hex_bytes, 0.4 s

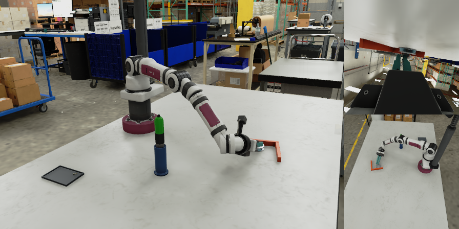R 311 472 929, 62 36 69, -76 8 64, 6. Camera 504, -1 35 94, 100 3 0

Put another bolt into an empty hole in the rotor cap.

82A80581381D8087B4FFA
